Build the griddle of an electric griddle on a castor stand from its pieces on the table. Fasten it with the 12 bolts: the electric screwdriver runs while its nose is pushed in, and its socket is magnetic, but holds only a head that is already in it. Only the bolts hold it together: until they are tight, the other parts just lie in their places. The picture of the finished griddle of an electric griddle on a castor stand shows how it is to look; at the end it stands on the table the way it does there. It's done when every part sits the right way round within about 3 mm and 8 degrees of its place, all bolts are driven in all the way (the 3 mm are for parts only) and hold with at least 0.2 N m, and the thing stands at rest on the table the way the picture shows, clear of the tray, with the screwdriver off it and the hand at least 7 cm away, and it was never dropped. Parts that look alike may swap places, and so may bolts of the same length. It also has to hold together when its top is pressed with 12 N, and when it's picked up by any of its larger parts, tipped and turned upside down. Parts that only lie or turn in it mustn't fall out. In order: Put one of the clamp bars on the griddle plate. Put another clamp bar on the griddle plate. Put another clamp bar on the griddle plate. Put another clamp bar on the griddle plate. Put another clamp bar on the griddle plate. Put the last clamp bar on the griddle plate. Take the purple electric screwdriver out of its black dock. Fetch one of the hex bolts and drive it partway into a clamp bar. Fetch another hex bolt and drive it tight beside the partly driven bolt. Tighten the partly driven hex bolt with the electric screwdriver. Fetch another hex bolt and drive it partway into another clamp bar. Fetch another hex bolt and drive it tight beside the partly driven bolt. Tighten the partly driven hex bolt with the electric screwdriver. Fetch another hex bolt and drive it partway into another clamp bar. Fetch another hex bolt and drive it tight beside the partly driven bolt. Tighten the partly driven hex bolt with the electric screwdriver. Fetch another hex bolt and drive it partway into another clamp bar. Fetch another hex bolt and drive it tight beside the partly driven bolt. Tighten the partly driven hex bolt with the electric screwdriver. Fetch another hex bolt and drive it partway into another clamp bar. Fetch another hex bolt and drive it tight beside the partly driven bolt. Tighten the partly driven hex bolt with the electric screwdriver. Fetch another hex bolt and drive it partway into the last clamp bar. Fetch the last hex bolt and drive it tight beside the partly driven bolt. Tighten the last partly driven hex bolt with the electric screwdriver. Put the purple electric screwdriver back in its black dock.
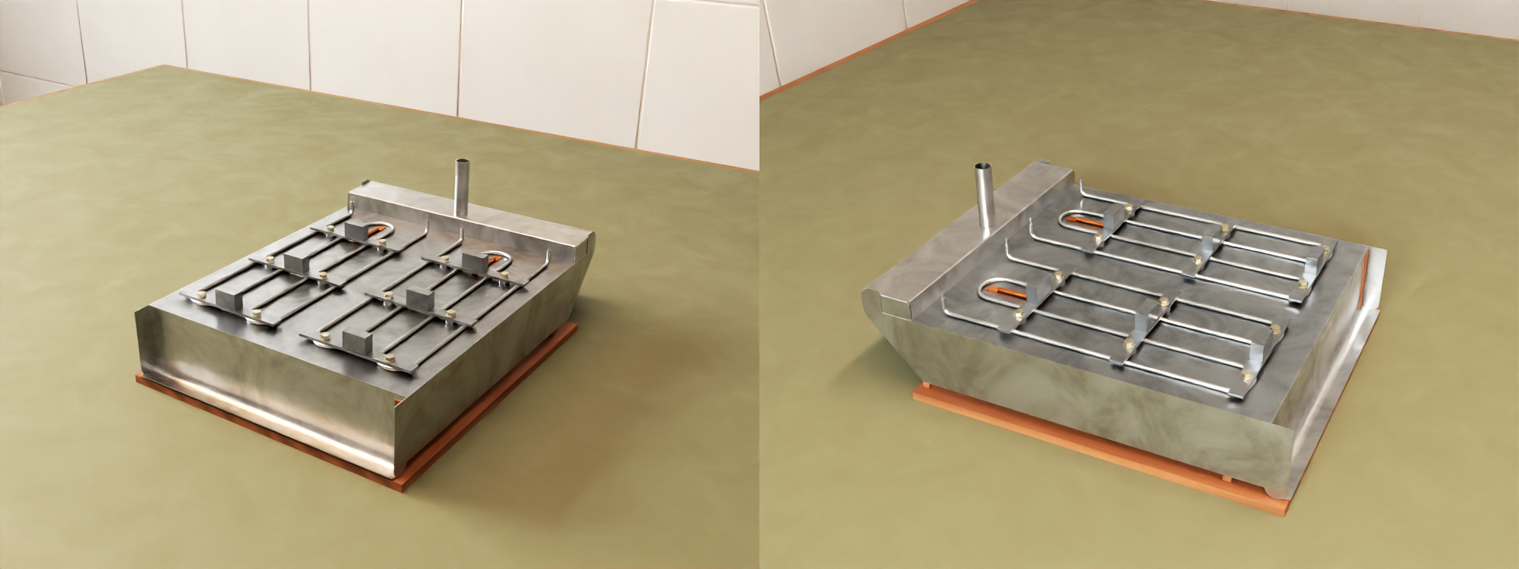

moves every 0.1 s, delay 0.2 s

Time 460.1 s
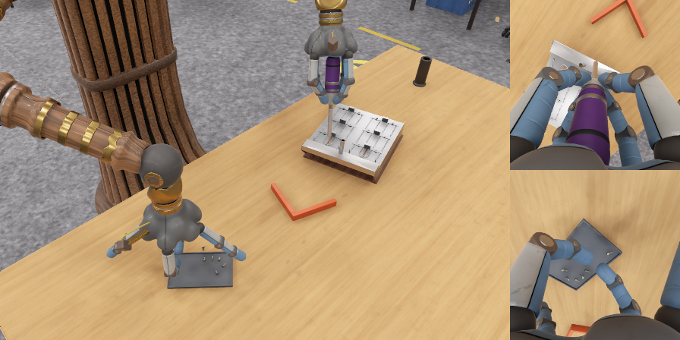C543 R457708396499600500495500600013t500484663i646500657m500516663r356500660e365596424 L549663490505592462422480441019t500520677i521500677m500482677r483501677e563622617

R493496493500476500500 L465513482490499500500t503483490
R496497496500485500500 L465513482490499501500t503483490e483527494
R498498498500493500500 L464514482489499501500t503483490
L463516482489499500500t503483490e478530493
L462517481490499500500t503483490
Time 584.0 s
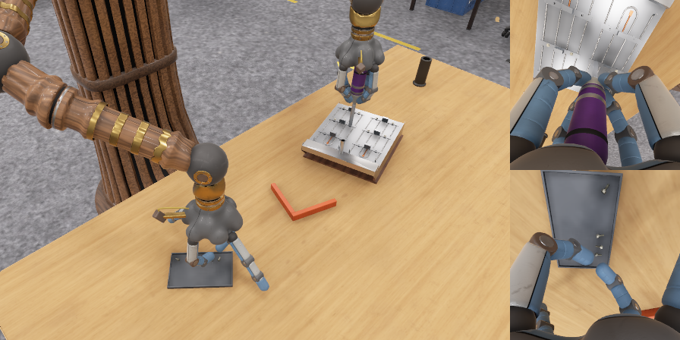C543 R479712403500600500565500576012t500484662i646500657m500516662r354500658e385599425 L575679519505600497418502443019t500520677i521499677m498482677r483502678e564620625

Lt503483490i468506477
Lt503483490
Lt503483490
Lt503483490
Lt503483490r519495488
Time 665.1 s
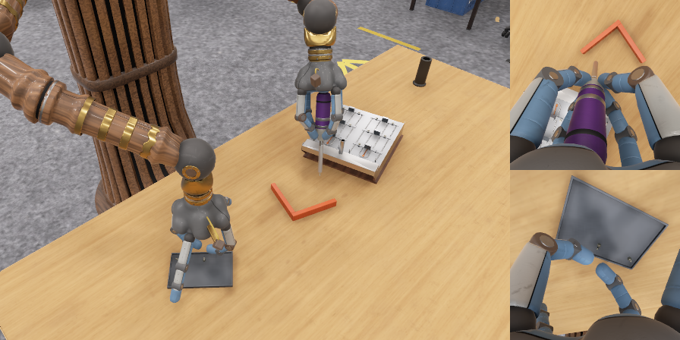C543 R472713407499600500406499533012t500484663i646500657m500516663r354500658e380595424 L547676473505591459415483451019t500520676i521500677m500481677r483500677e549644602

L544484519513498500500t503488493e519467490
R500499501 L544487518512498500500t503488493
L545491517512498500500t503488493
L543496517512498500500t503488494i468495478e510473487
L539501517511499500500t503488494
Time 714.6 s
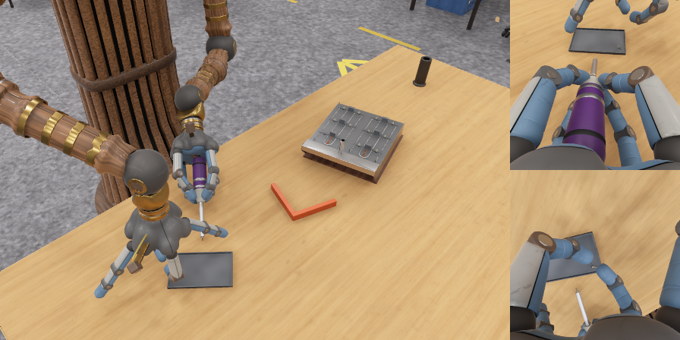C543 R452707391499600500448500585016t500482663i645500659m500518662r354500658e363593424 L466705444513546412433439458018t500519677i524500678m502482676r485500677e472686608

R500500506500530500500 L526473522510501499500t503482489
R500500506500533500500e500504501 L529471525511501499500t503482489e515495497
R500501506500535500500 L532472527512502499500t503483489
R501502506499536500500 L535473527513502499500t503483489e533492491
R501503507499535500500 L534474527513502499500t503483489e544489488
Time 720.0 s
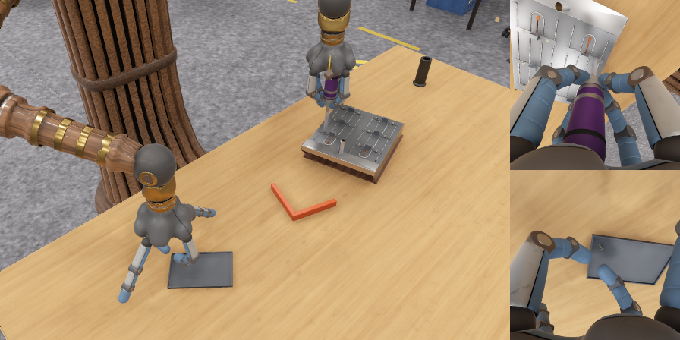C543 R454712402500600500582501443018t500481663i645500659m500519662r354500658e359606427 L553677510505600501418504443018t500519677i524501678m502482677r485501677e565618613

Lt503483490
L499499502t503483490
L499499501t503483490
Lt503483489
L499500500t503483489
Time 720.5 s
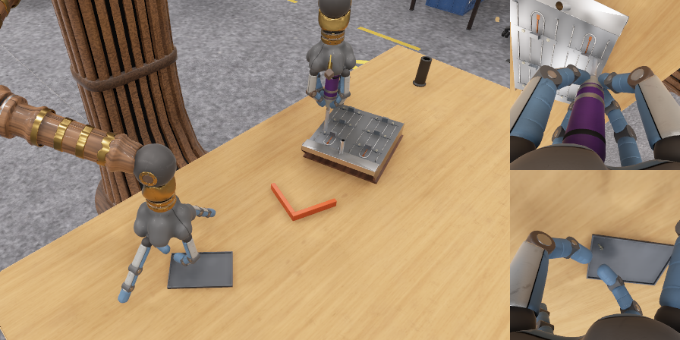C543 R454712402500600500582501443018t500481663i645500659m500519662r354500658e358606427 L553677511505600500418504443018t500519677i524501678m501482676r485501677e565618613

Lt503483489
Lt503483490
Lt503483490
Lt503483490
Lt503483489
Lt503483489r508500495
Lt503483489
L499499500t503483490
Lt503483490
L500499501t503483490
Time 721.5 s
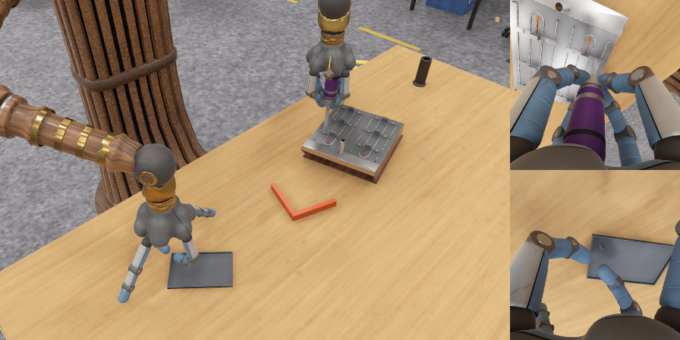C543 R454712402500600500582501443018t500481663i645500659m500519662r354500658e359606427 L553677510505600500418504443018t500519676i524501678m502482677r485501677e565618613

L500499501t503483490
Lt503483490
L499500502t503483490
Lt503483490
L499500501t503483490
L499500499t503483490
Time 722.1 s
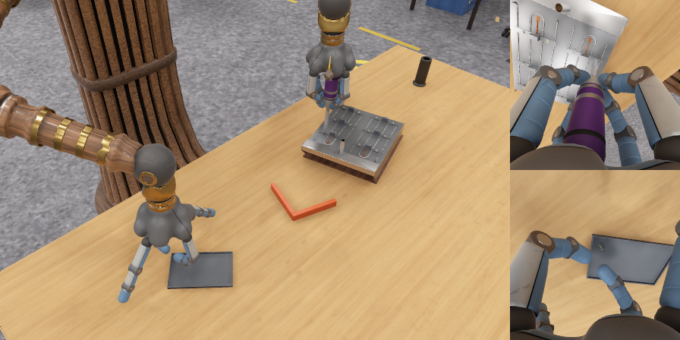C543 R454712402500600500582500443018t500481663i645500659m500519662r354500658e359606427 L553677510505600500418504443018t500519677i524501678m502482677r485500677e565618613

Lt503484490e501497496
L501500500t503484490
L502499502t503484490i463501474
L501499504t503484490
L499499504t503483490
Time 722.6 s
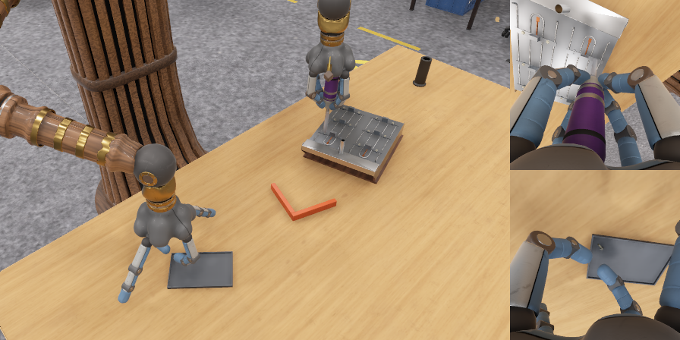C543 R454712402500600500582501443018t500481663i645500659m500519662r354500658e359606427 L553677510505600501418505443018t500519677i524501678m501482677r485500677e565618612

L498500502t503483490
L498500500t503483490
L499500499t503484490m507521487
L500499500t503484490
L502499501t503484490
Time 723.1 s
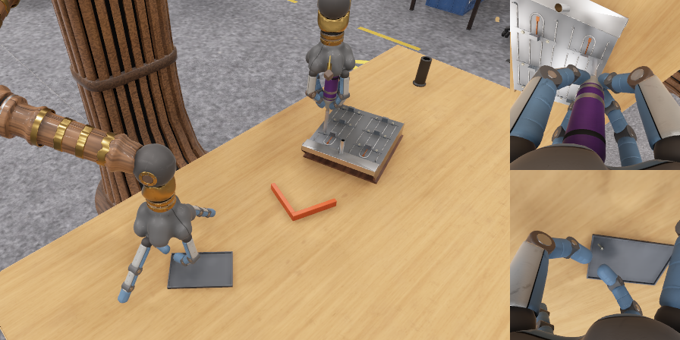C543 R454712402500600500582500443018t500481663i645500659m500519662r354500658e359606427 L553677510505600500418504443018t500519677i524501678m502482677r485500677e565618613

L501500502t503484490m507521486
L500501503t503483490
L499502503t503483489
L499504502t503483490
L499504501t503484490
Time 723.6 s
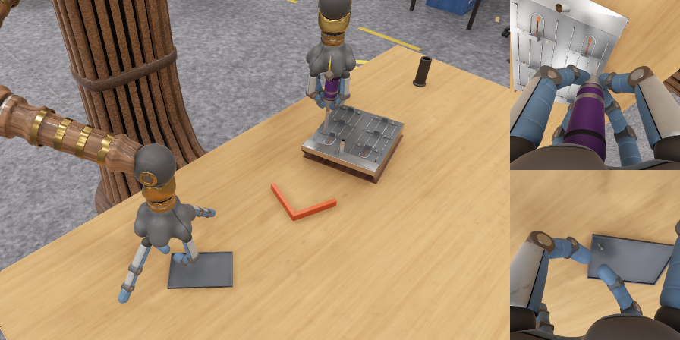C543 R454712402500600500582500443018t500481663i645500659m500519662r354500658e359606427 L553677510505600500418504443018t500519677i524501678m502482676r485501677e565618613

L499503500t503484490i463500474
Lt503484490
L501502501t503484490
L501502502t503484490
L500502502t503484490
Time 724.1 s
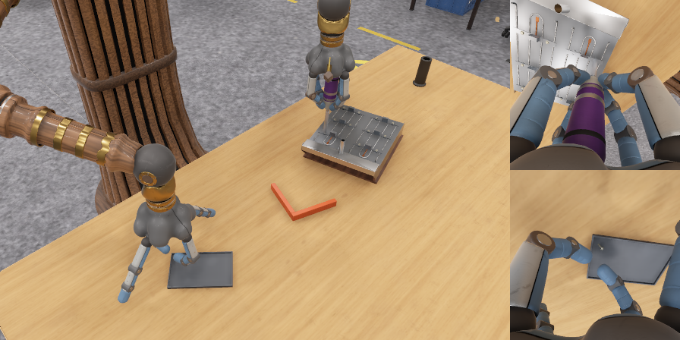C543 R454712402500600500582500443018t500481663i645500659m500519662r354500658e359606427 L553678510505600500418504443018t500519677i524500678m501482676r485500677e565619613

Lt503484490
Lt503484490
Lt503484490
Lt503484490
Lt503484490
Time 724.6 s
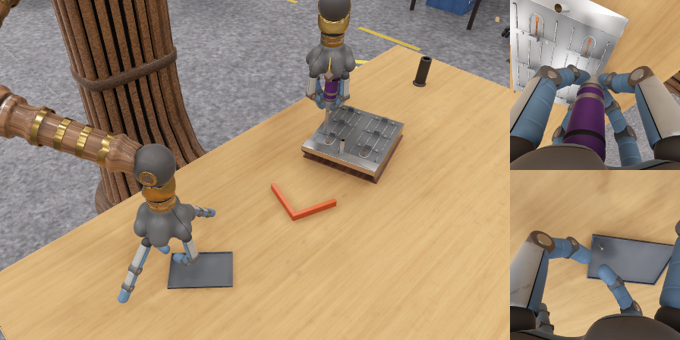C543 R454712402500600500582500443018t500481663i645500659m500519662r354500658e359606427 L553678510505600500418504443018t500519677i524500678m501482676r485501677e565619613

Lt503484490
L499500501t503484490
L499497501t503484490
L500494501t503484490
L500491501t503484490
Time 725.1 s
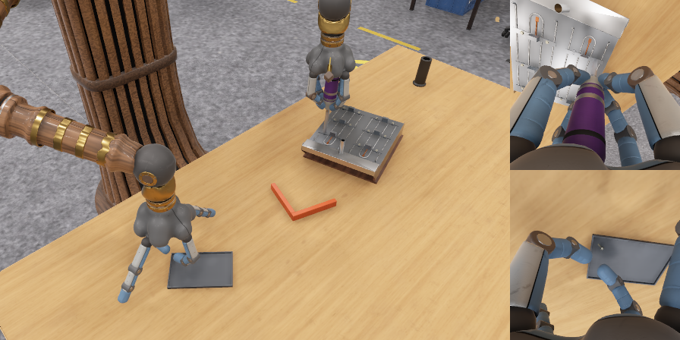C543 R454712402500600500582500443018t500481663i645500659m500519662r354500658e359606427 L553678510505600500418504443018t500519677i524500678m501482676r485501677e565619613

L500488503t503484490e504492498
L499488505t503484490
L499491506t503484490
L500494505t503484490
Lt503484490
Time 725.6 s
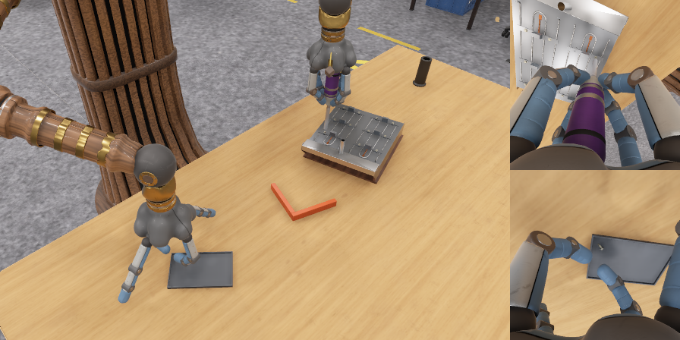C543 R454712402500600500582501443018t500481663i645500659m500519662r354500658e358607427 L553674511505600500418504443018t500519677i524500678m501482677r485501677e566616613

Lt503484490
Lt503484490
R499499501 L499498501t503484490
Lt503484490
Lt503484490
Lt503484490
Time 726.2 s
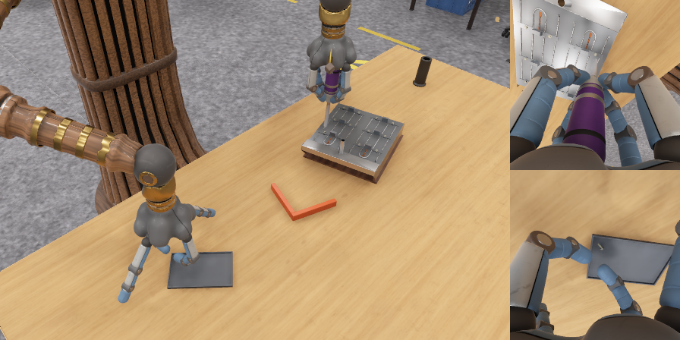C543 R454712402500600500582501443018t500481663i645500659m500519662r354500658e358607427 L553673512505600500418504443018t500519677i524500678m501482677r485501677e566616614

Lt503484490
Lt503484490
Lt503484490
Lt503484490
Lt503484490
Lt503484490m507522486
Lt503484490
Lt503484490
Lt503484490
Lt503484490
Lt503484490
Lt503484490r509499496
Lt503484490
Lt503484490
Lt503484490r509500495
Lt503484490
Lt503484490
Lt503484490
Lt503484490
Lt503484490
Lt503484490
Lt503484490
Lt503484490
Lt503484490
Lt503484490
Lt503484490
Lt503484490
Lt503484490
Lt503484490
Lt503484490
Lt503484490
Lt503484490
Lt503484490
Lt503484490
Lt503484490
Lt503484490
Lt503484490m508522485
Lt503484490
Lt503484490
Lt503484490
Lt503484490
Lt503484490
Lt503484490
Lt503484490
Lt503484490
Lt503484490
Lt503484490
Lt503484490
Lt503484490
Lt503484490
Lt503484490
Lt503484490
Lt503484490
Lt503484490
Lt503484490
Lt503484490
Lt503484490
Lt503484490
Lt503484490
Lt503484490
Lt503484490
Lt503484490
Lt503484490
Lt503484490
Lt503484490i463500473
Lt503484490
Lt503484490
Lt503484490
Lt503484490
Lt503484490
Lt503484490
Lt503484490
Lt503484490
Lt503484490
Lt503484490
Lt503484490
Lt503484490
Lt503484490
R501501502500501500500 Lt503484490
R502504503500502500500 Lt503484490
R504508505499503500500 Lt503484490
R505511505499503500500 Lt503484490
R504510505500503500500 Lt503484490
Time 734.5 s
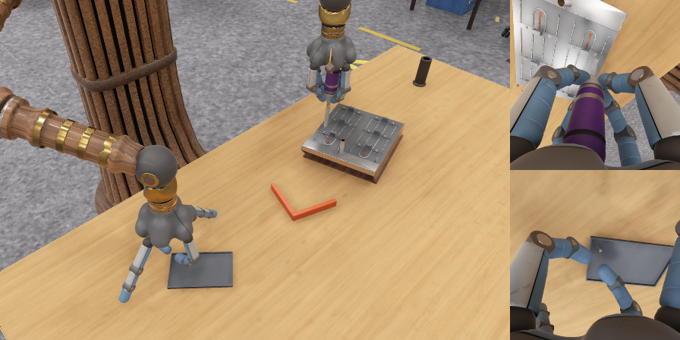C543 R454714402500600500581501441018t500481663i645500659m500519662r354500658e359607427 L554673512505600500418504443018t500519677i524500678m501482677r485500677e566616614

R503507503 Lt503484490
R503504501e508501500 Lt503484490
R503501499 Lt503484490
R503499497 Lt503484490
R504499497 Lt503484490
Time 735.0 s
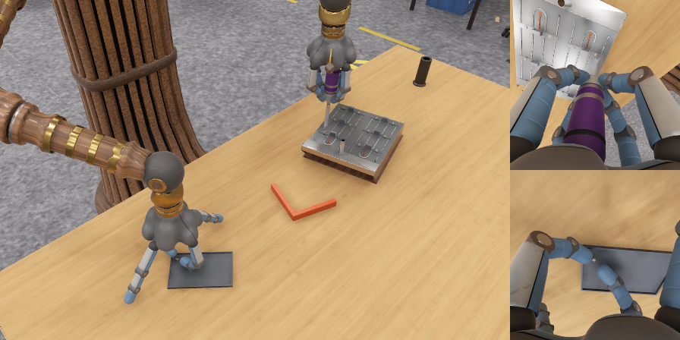C543 R457719403499600500579501438018t500481663i645500659m500519662r354500658e362610428 L554673512505600500418504443018t500519677i524500678m501482677r485500677e566616614

R505499498 Lt503484490
R504499498 Lt503484490
R504500497 Lt503484490
R504500497 Lt503484490
R503499498 Lt503484490
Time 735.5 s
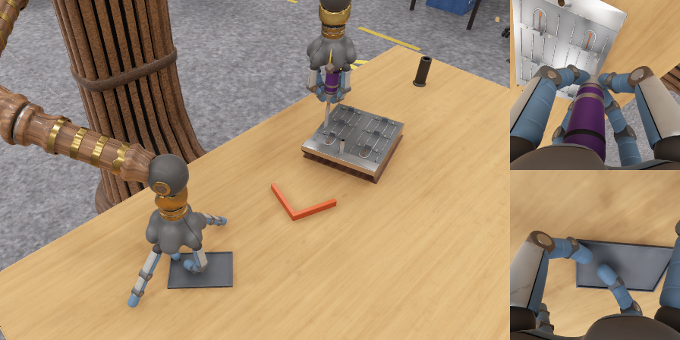C543 R459719401499600500579501438018t500481663i645500659m500519662r354500658e365610428 L554673512505600500418504443018t500519677i524500678m501482677r485500677e566616614

R501498499 Lt503484490
R500495500 Lt503484490
R498491502 Lt503484490
R497488503 Lt503484490
R496486504 Lt503484490
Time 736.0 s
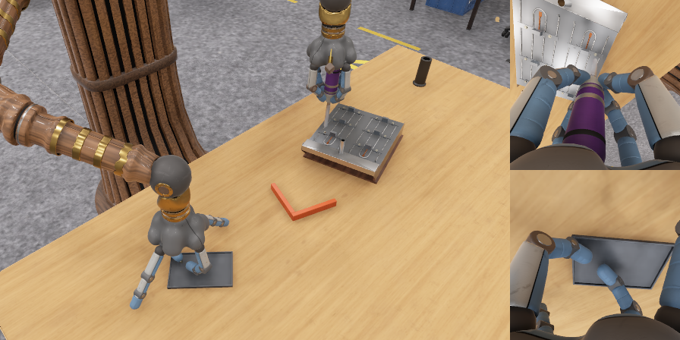C543 R460718400499600500579500438018t500481663i645500659m500519662r354500658e366610428 L554673512505600500418504443018t500519677i524500678m501482677r485500677e566616614

R496488503 Lt503484490
R497492502 Lt503484490i463499473
R499496502 Lt503484490
R499498501 Lt503484490
Lt503484490
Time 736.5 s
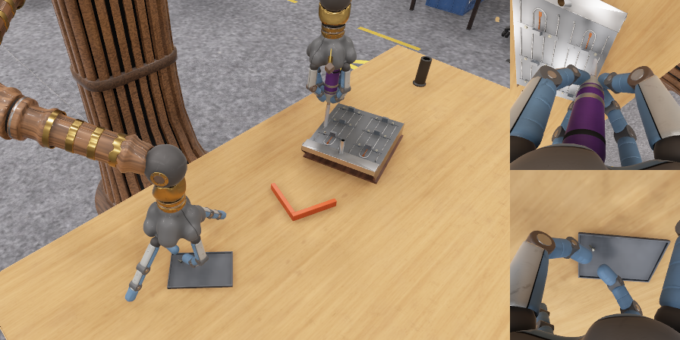C543 R459712402500600500579500438018t500481663i645500659m500519662r354500658e363608427 L553673512505600500418504443018t500519677i524500678m501482677r485500677e566616614

Lt503484490
Lt503484490
Lt503484490
Lt503484490
Lt503484490
Lt503484490
Lt503484490
Lt503484490
Lt503484490
R500499501500502500500e505498499 Lt503484490
R499498501500505500500t500502499i500500499m500496498r502500501 Lt503484490
R499498502500510500500t500506496i497500502m500490494r505500505 Lt503484490
R499499503500517500500t500510493i494500505m500485489r508500506 Lt503484490
R498499502500523500500t500509494i493500505m500487491r508500506 Lt503484490
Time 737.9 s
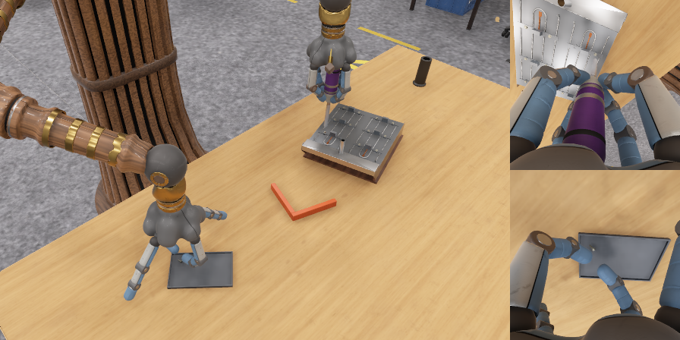C543 R459712401499600500576501436017t500481662i644500659m500518662r355500658e363607427 L554673512505600500418504443018t500519677i524500678m501482677r485500677e566616614

R496499502500526500500t500505498i494500504m500494497r508500506e499506502 Lt503484490
R496499503500528500500t500494506i510500492m500510509r492500494 Lt503484490
R497499503499528500500i516500487 Lt503484490
R497499503499528500500i515500488e500508503 Lt503484490
R497499503500527500500i508500493 Lt503484490
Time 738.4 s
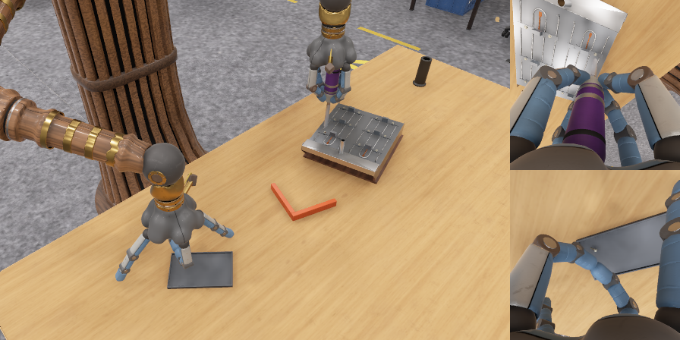C543 R457712402499600500542500409000t500489659i631500670m500508656r362500664e361610428 L554673512505600500418504443018t500519677i524500678m501482677r485500677e566616614

R498500503500526500500 Lt503484490
R498500503500526500500i502500498e500508503 Lt503484490
R497498502500527500500 Lt503484490
R496499503500528500500 Lt503484490
R497500504500528500500i502500498e500509504 Lt503484490
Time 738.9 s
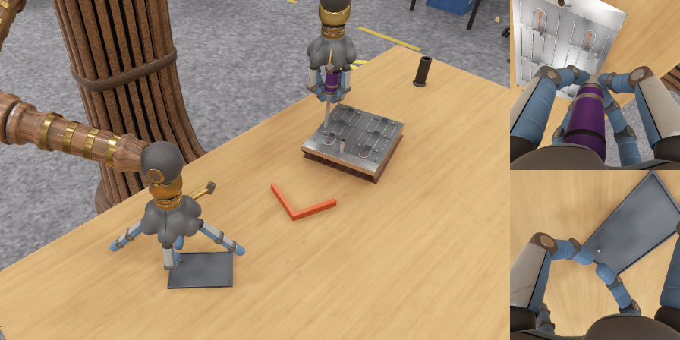C543 R456712403499600500491500400012t500484663i646500658m500516663r354500658e359614430 L554673512505600500418504443018t500519677i524500678m501482677r485500677e566616614

R498499503500526500500 Lt503484490
R498499502500521500500 Lt503484490
R498500502499515500500 Lt503484490
R498499502499509500500 Lt503484490
Lt503484490
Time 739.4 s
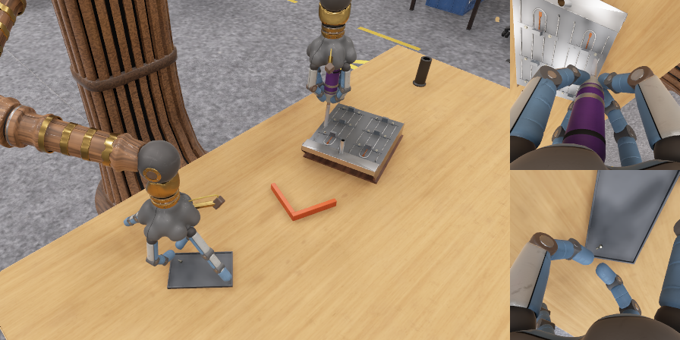C543 R455712404500600500444500417012t500484663i644500660m500516663r354500658e357619432 L554673512505600500418504443018t500519677i524500678m501482677r485500677e566616614

Lt503484490
Lt503484490
Lt503484490
Lt503484490
Lt503484490
Lt503484490
Lt503484490
Lt503484490
Lt503484490i463500473
R500499500 Lt503484490r509499495
R501502500 Lt503484490
R501505500e507500499 Lt503484490
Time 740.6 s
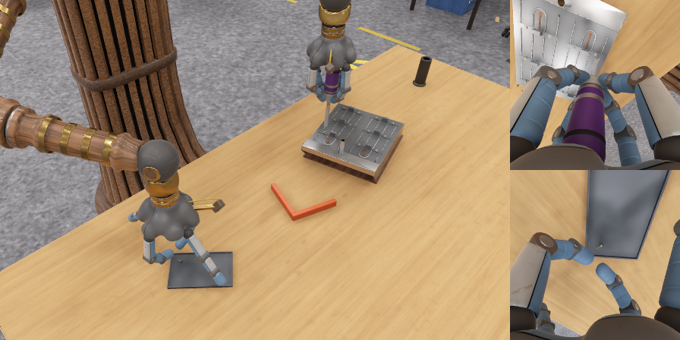C543 R455712405500600500438499422012t500484663i644500660m500516663r354500658e356620433 L554673512505600500418504443018t500519677i524500678m501482677r485500677e566616614

R501509499 Lt503484490
R502511498 Lt503484490
R502512499 Lt503484490m508523484
R501510499 Lt503484490
R500507500 Lt503484490
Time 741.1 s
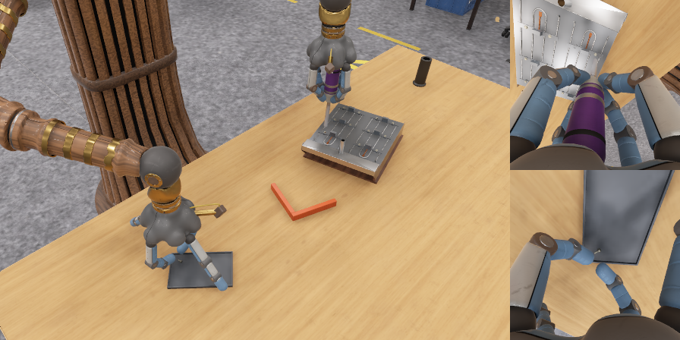C543 R456716404499600500438499422012t500484663i644500660m500516663r354500658e358621433 L554673512505600500418504443018t500519677i524500678m501482677r485500677e566616614

R500503501 Lt503484490
R500502501 Lt503484490
Lt503484490
Rm501502502 Lt503484490
Rt500502500i502500498m501500502 Lt503484490
